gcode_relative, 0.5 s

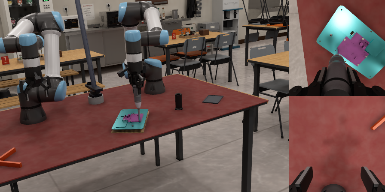R 378 -437 986, 0 -1 -100, 0 -100 1, 81. L 544 21 962, 0 0 -100, -100 0 0, 36. Camera 1955 -729 1427, -83 47 -30, 50 86 -6

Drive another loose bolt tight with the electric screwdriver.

T2 G91 G1 X-3.3 Y-0.1 Z-0.2 A0.0 B0.0 C0.0 S0.0
